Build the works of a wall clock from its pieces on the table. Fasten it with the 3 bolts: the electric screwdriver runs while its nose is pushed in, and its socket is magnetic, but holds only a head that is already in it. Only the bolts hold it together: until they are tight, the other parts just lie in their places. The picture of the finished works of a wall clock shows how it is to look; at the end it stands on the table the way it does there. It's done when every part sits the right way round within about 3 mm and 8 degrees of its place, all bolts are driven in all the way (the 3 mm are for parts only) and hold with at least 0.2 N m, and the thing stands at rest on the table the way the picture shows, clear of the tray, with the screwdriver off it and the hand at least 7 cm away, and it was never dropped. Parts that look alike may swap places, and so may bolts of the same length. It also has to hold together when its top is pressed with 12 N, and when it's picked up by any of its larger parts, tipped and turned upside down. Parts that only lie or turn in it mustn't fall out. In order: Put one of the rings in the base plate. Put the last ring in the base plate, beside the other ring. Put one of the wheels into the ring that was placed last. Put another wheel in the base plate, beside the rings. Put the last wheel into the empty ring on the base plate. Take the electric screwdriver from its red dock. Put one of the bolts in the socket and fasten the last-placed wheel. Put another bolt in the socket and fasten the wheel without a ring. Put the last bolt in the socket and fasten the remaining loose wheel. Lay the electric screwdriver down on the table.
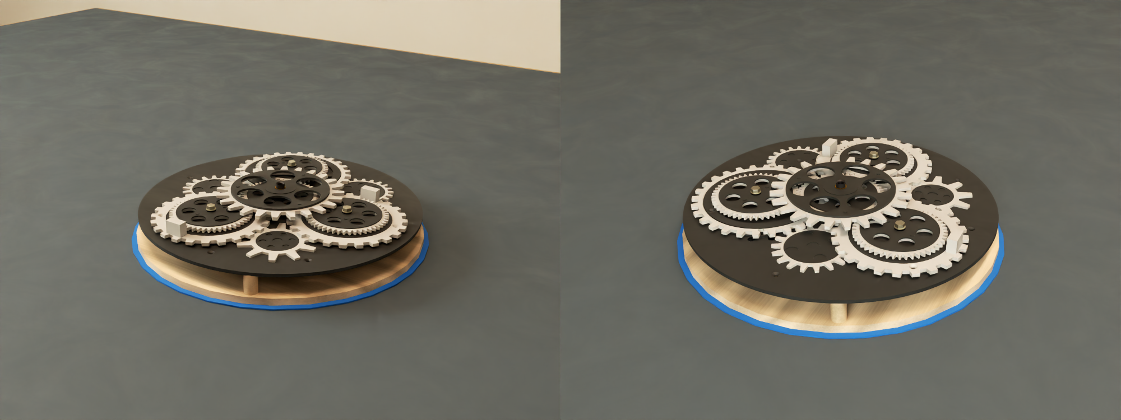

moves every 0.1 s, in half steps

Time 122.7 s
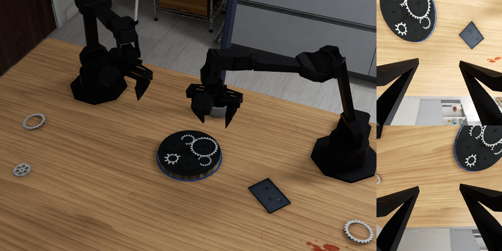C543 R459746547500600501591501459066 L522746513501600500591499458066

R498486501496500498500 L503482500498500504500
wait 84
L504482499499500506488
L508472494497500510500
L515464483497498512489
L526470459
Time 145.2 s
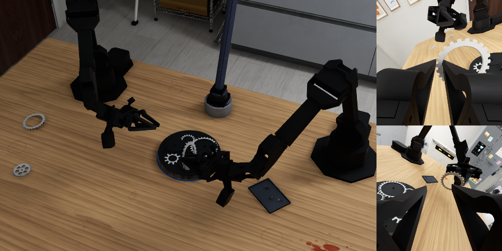C543 R476758522591514460475441423040 L497758492407511535537538585010

R465510441508538484500 L404454566570498521500
R492506448504528489500 L424460556558500518500
R518506455 L447468540541500513500
R534504465 L469472522525500508500
R537496473498504497500
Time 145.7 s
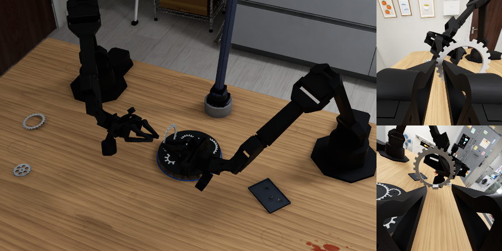C543 R476761514585511448461446425040 L485755501407493535534510593010

R528490480 L493478503505500506500
hold
hold
R505486493
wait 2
R503484495
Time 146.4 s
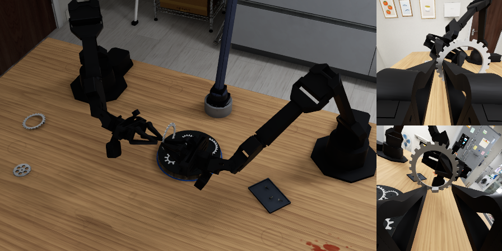C543 R478762512584511447460447425040 L485754501407492535534509594010

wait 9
R502484496496500498486
R505492496498502497500
R507502499498504497500
R512512498498508494500
R515520496498512494500
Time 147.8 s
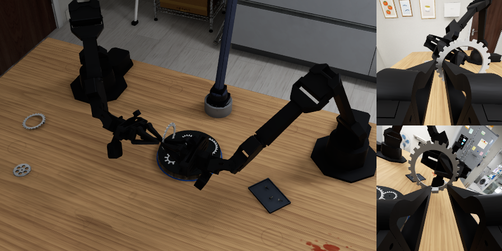C543 R479762512583510446459446427026 L485754501407492535534509594010

R517514492498512494500
R517506486496510495500
R517498486496506495500
R513494487
R510488490
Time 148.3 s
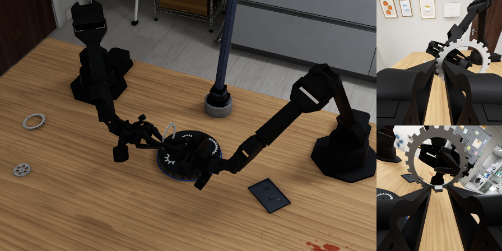C543 R482766511581507441453447429026 L485754501407492535534509594010

R505486491
R504486492496500498482
hold
hold
hold
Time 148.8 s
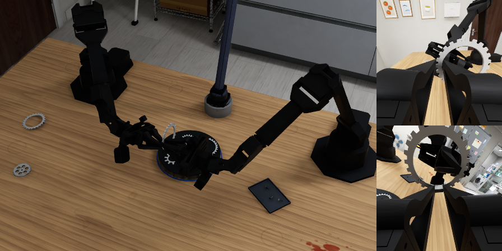C543 R482766510581507441453447429012 L485754500406492534534509594010

hold
hold
R501482494496500498494
hold
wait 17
L500478503498500504520
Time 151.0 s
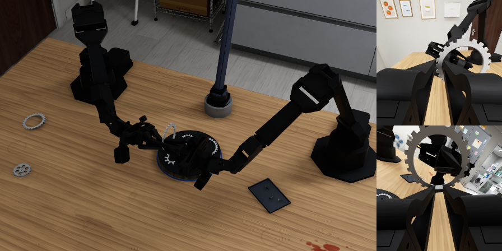C543 R482766510581507441453447429011 L484754500406492534534509594010

L501468502498500507500
L503462500
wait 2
L502462499496500508500
R497474500 L506456498
R491458507492500496500 L512446498493500511500
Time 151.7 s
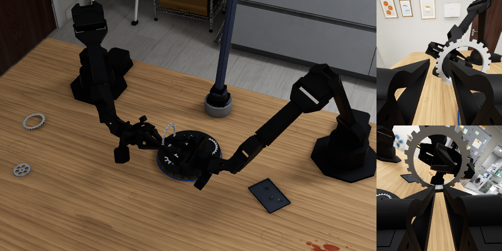C543 R482766510581507441453447429011 L484754500407491534534509594030

R484448518492498496500 L522440495
R482444532492494496500 L537440488
R502436550495482497500 L555442482493500511500
R534434568502468499500 L571448474493498511500
R563438585511454501500 L587454469
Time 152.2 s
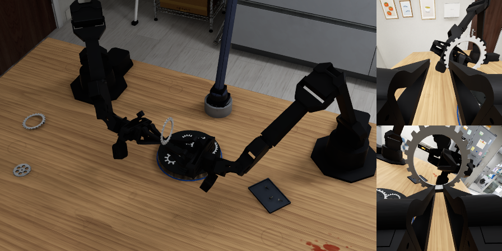C543 R481765514583508445457449426011 L489753498407491535534510594030

R583448600519444508500 L601456466492498509500
R587456609524440514500 L597458468
R579466618527438524500 L585458475
R565478623530442535500 L562458484
R546488619530448548500 L539460494
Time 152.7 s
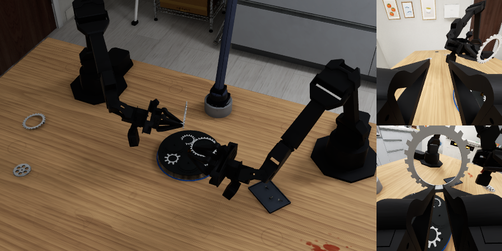C543 R497766536595528487496470405011 L506753491406491533533511594030

R526500607529458556500
R508510591526468564500 L514460504
R492528573522478572500
R477552557518486577500
R464562539514492581500
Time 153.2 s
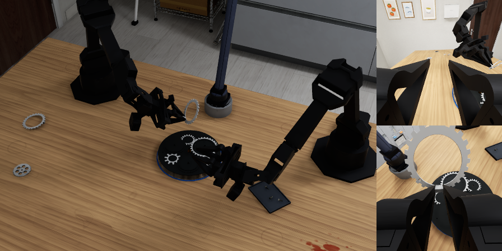C543 R499776554572567518522502402011 L507754490406491534533511594030

R453564522505500583500
R448560506498506584500
R443548492489512583500
R444534478480516577500
R448524464472518568500
